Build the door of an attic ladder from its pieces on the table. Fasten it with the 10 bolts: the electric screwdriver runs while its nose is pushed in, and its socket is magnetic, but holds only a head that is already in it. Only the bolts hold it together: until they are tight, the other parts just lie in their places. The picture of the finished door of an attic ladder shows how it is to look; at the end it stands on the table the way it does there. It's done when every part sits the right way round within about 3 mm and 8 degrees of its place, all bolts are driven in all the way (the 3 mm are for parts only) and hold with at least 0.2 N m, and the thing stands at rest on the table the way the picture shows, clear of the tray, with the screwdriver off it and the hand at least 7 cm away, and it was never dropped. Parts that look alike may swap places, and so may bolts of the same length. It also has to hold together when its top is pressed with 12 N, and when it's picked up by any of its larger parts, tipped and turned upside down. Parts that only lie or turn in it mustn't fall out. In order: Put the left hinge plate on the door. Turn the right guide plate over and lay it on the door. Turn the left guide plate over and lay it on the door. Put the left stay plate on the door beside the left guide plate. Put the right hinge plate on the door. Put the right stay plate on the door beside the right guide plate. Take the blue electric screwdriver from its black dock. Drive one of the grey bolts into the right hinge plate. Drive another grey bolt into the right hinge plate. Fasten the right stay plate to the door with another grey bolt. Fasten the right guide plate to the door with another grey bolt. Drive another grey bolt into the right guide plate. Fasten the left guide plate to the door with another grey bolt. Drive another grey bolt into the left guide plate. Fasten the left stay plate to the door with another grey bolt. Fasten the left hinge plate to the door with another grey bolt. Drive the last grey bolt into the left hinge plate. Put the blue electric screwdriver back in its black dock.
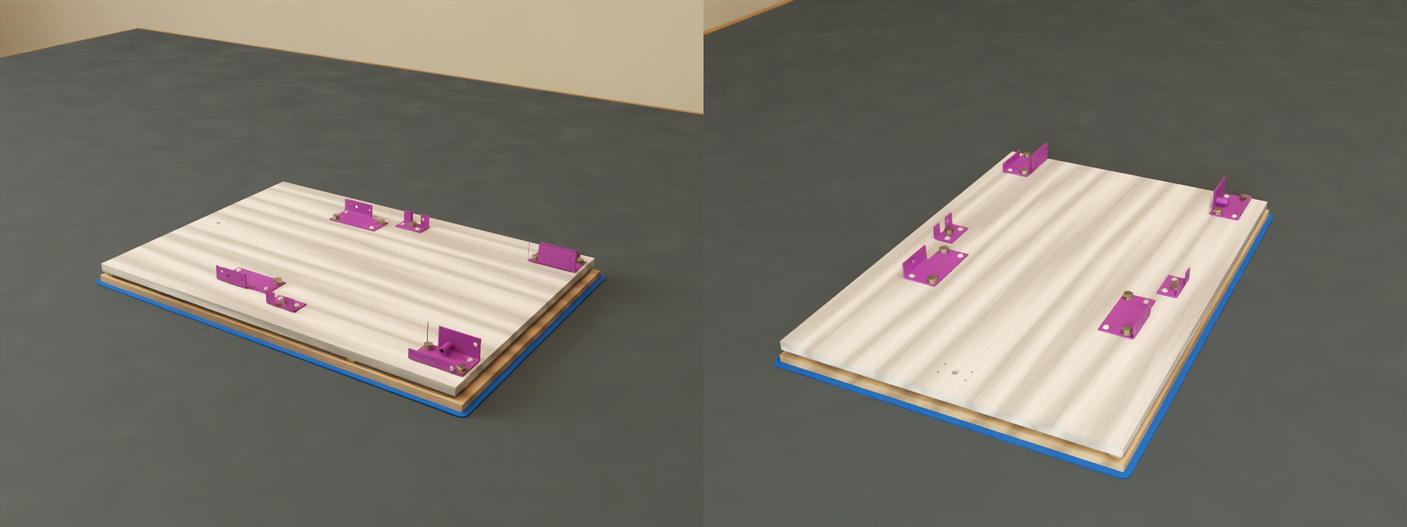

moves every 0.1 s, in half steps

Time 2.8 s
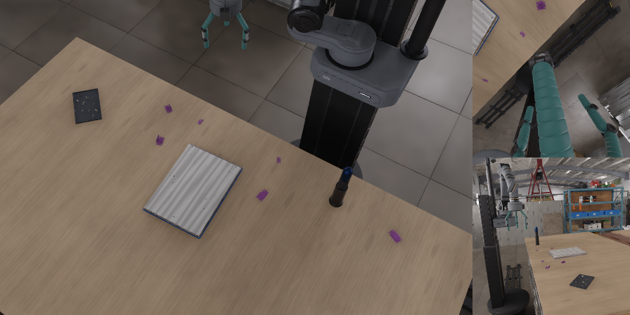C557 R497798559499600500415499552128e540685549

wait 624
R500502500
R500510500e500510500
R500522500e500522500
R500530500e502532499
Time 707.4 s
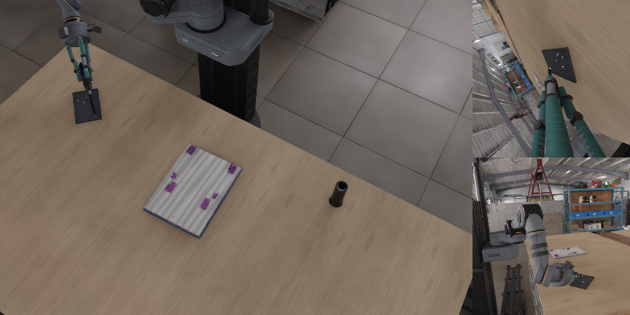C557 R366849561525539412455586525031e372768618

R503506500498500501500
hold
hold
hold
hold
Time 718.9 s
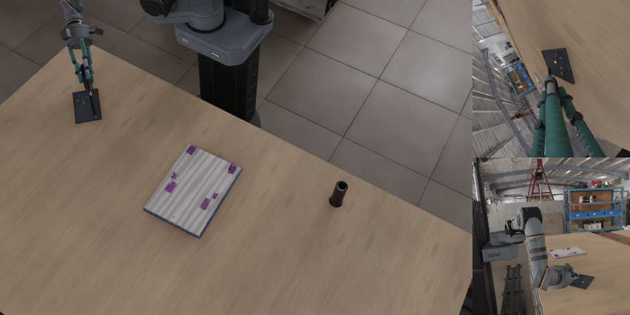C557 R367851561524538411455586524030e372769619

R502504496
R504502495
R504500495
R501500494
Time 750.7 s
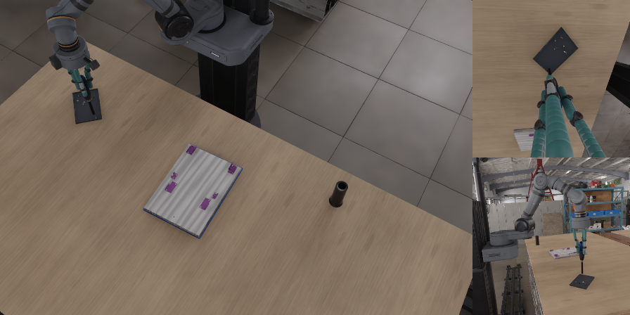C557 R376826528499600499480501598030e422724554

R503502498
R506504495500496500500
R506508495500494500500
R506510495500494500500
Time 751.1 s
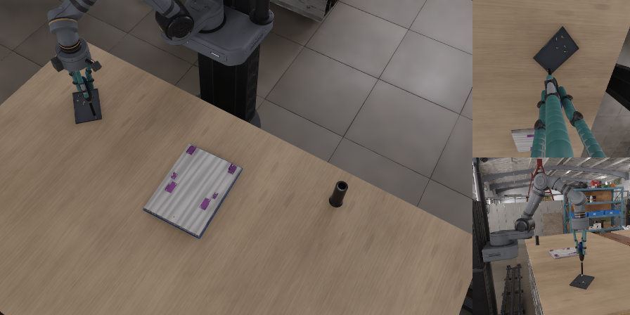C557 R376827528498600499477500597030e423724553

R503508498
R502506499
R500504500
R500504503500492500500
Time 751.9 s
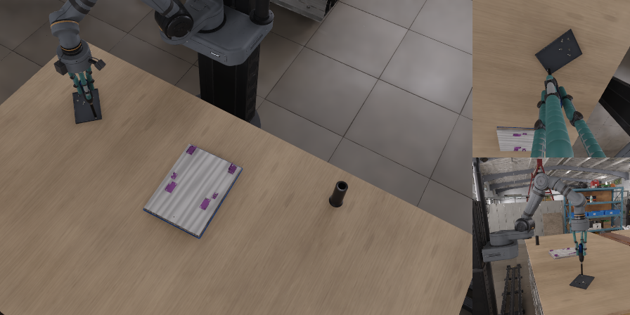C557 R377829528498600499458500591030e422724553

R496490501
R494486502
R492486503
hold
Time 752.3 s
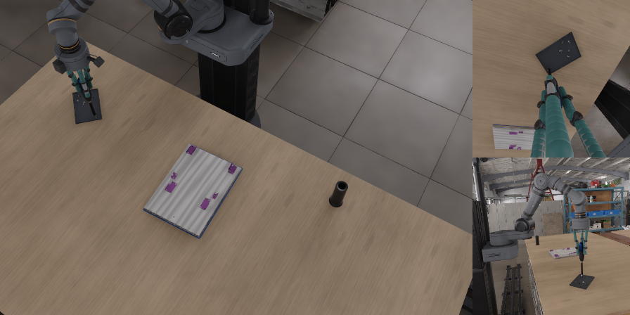C557 R376827528499600499455500589030e422724554

R497496500
hold
hold
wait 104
R500498503
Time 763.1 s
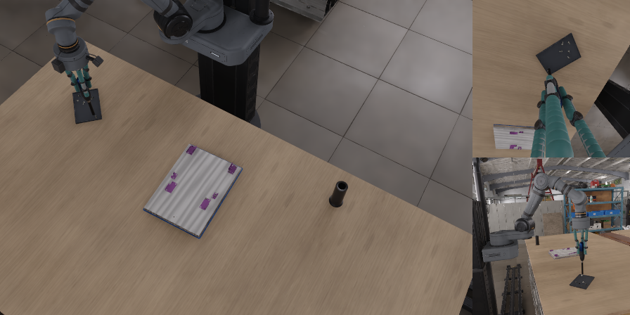C557 R375827528499600499455500589030e421724554

R496500511493498498500
R490500520484496492500
R482502536475494486500
R477504547467492482500
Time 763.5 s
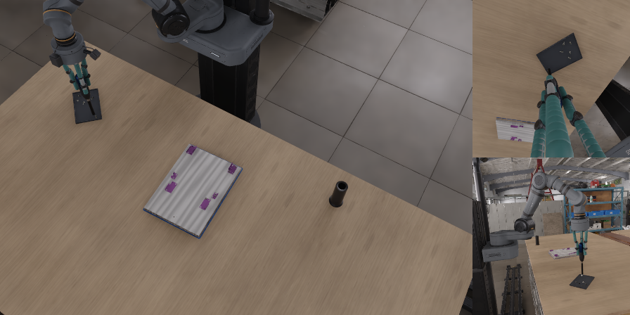C557 R374827531503600492453509588031e417724561

R477510552458492481500
R478516554454492482500
R481520554454494485500
R484526552455494486500
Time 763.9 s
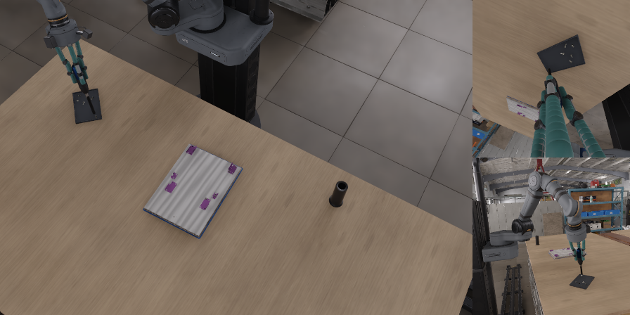C557 R369831544519589459452545575031e401728579

R487532550454496489500
R490536547452498493500
R493536545452500496500
R497538542455502496500
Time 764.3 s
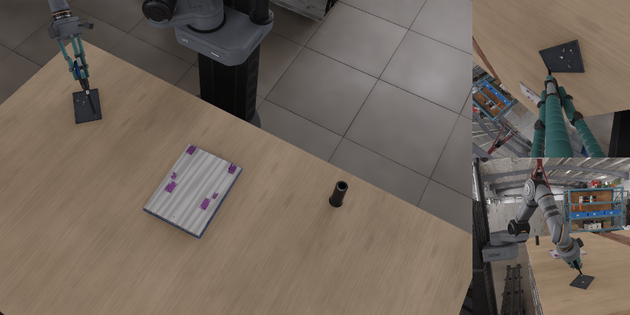C557 R367838554525568431454571553031e384742600

R499542538459502498500
R502542533460502500500
R504538522468504501500
R504530515477504502500
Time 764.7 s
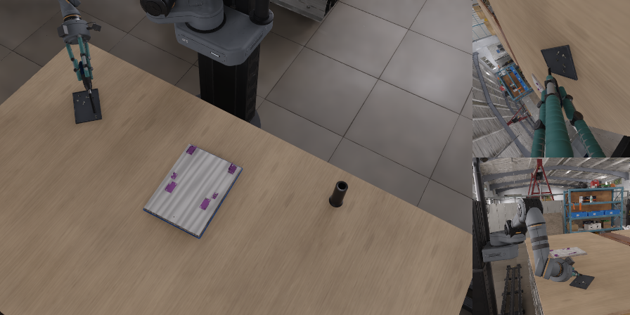C557 R367848561525544413456584530031e373762617

R503518508488502501500
R501508502496500501500
hold
hold
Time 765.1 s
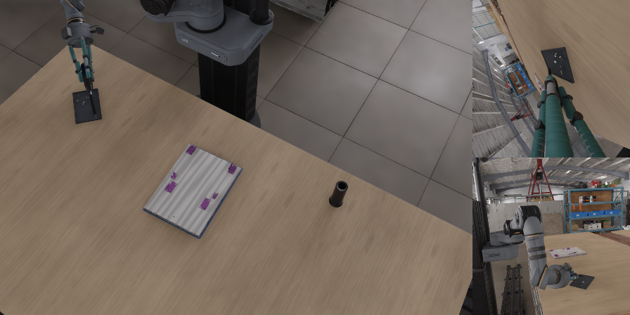C557 R367850562524539411455586525031e372768620

R501498502499500498500
hold
R500500500
hold
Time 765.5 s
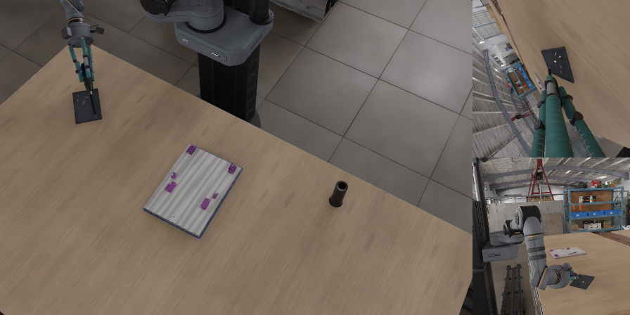C557 R367850562524538411455586525031e372768620

hold
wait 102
R502500499
R502502496
R502504496
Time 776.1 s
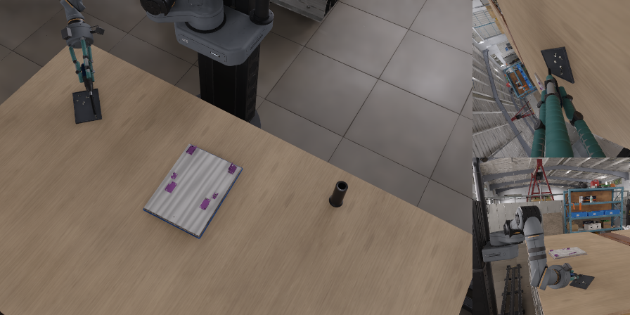C557 R367851562524539411455586525030e372768620

R502504496
R502504496
R504502495
R502500493
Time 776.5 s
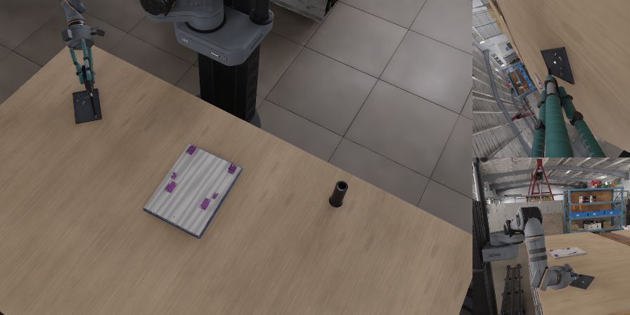C557 R368851560524538411456586525030e372769620

R501500494502500499500
R501500494502502496500
R502500496502504493500
R502498496504504492500
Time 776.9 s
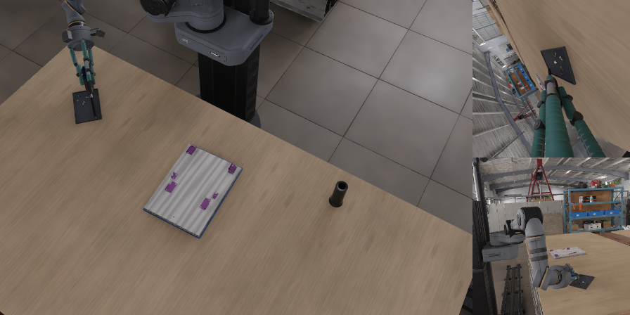C557 R368852559524538411459587526030e372769619

R500498497504504489500
R500500497503504488500
R500500497504504489500
R500500497503504490500
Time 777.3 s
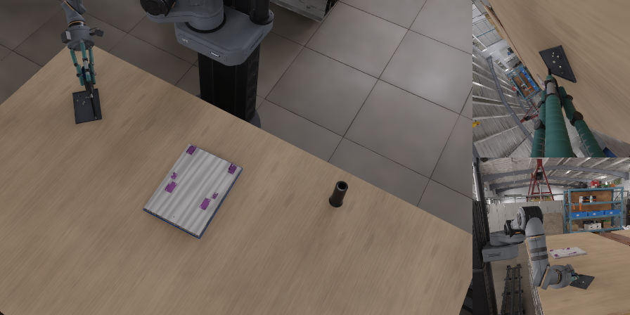C557 R368851559524539411467589530030e372768618

hold
R500500497
hold
hold
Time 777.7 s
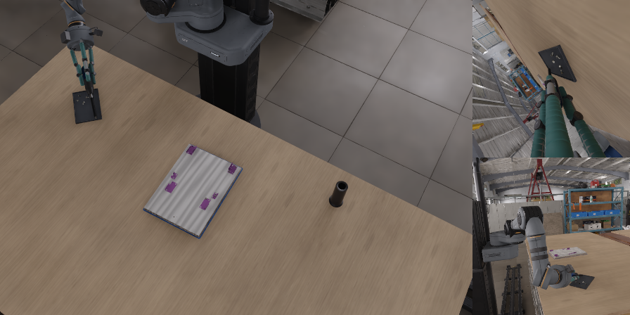C557 R368851559524539411469590531030e372768618

hold
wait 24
R502498499
R501496502
R500492503500500500500
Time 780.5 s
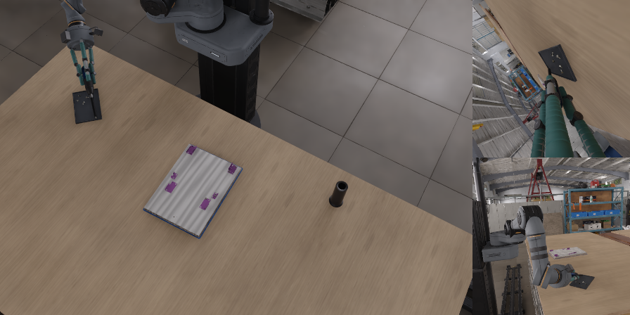C557 R368851559524539411469590531030e372768618

R498488507
R497482510
R499478508
R499480506
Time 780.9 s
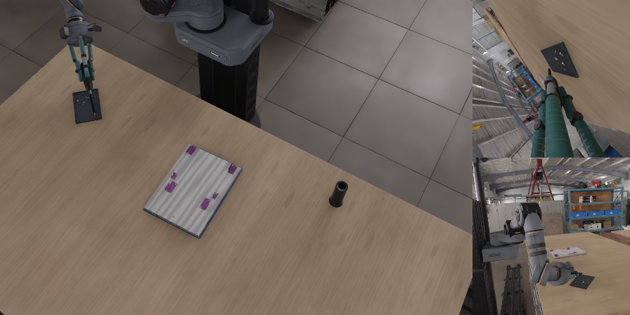C557 R368847561524539411469590531030e373765619

R498486504
hold
hold
hold
hold
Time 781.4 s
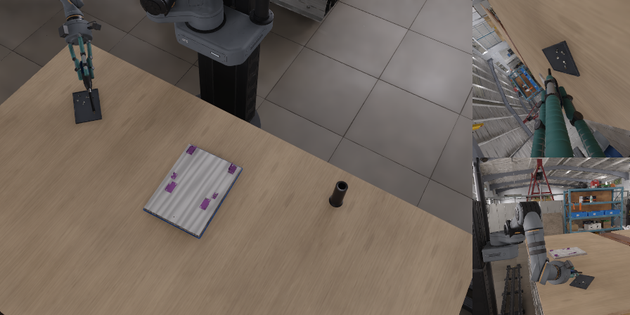C557 R367846561524539411469590531030e373764619

hold
hold
hold
hold
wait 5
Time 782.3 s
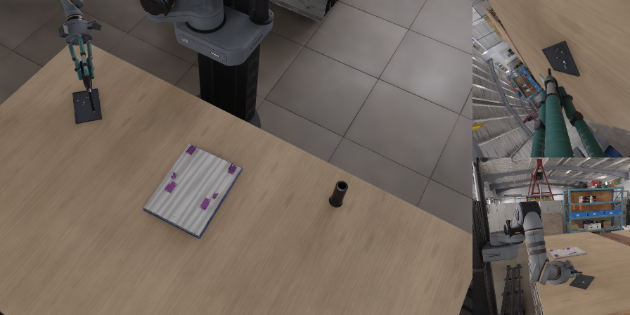C557 R367846561524539411469590531030e373764619

hold
hold
hold
hold
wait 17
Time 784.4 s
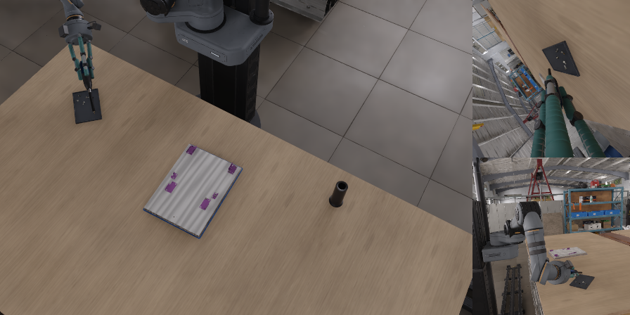C557 R367846561524539411469590531030e373764619

hold
hold
hold
hold
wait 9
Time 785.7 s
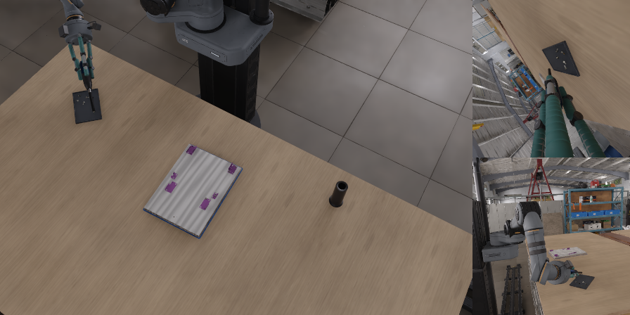C557 R367846561524539411469590531030e373764619

hold
hold
hold
hold
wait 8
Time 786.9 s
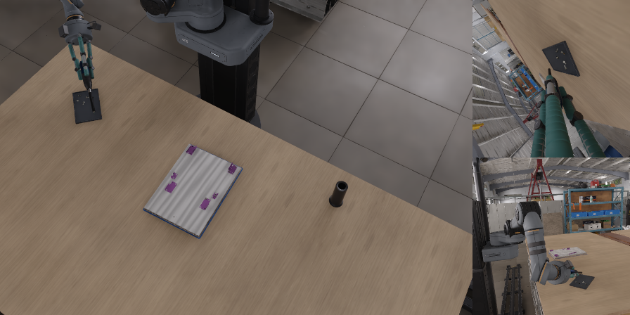C557 R367846561524539411469590531030e373764619

hold
hold
hold
hold
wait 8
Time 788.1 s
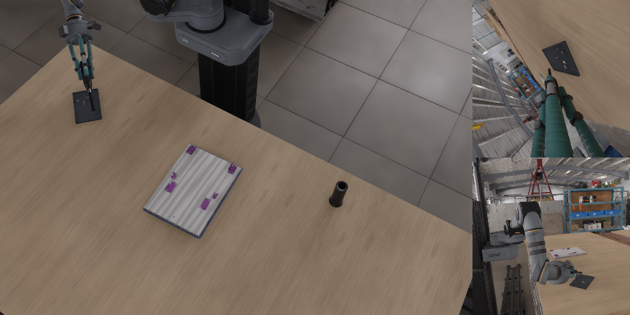C557 R367846561524539411469590531030e373764619

hold
hold
hold
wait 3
R501496502
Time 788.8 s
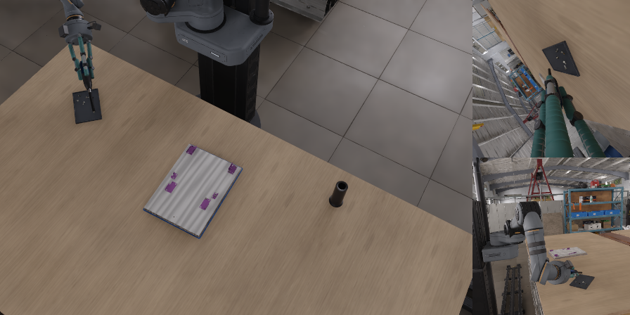C557 R367846561524539411469590531030e373764619

R501492502
R502486499
R504478495
R511470484503496498500
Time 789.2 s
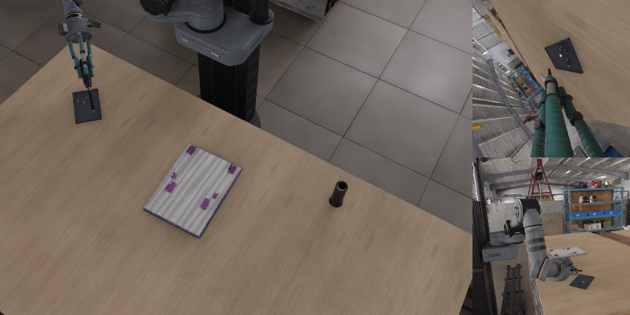C557 R368842560524539411469590532030e374761619

R520462470510494497500
R530458450518490497500
R542456436521486494500
R551454425524484495500
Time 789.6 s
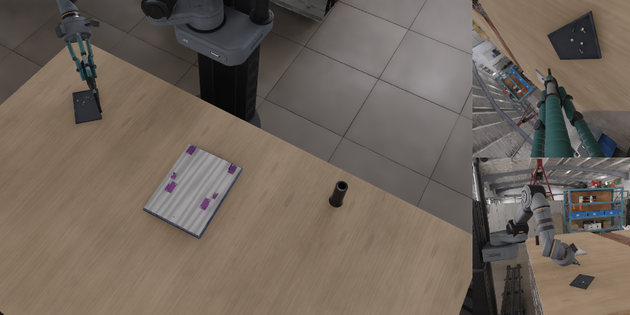C557 R375833549532551420469585542030e380747605

R552454419525486494500
R553456418526486495500
R552458419526486498500
R552460419526490501500
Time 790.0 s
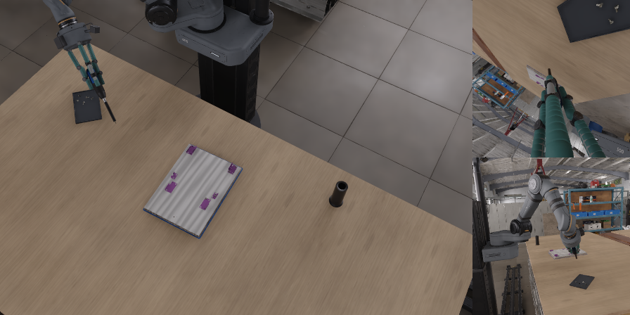C557 R387824531540566437465575556030e394732584

R553462418527492502500
R556464418528492504500
R555466419528492504500
R556470418526494505500
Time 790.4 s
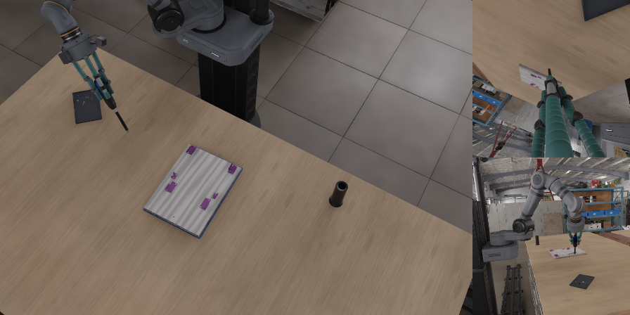C557 R399816513541580456459559569030e412725566

R559474419524496509500
R560478420523498510500
R562482419521500512500
R562486416521500514500
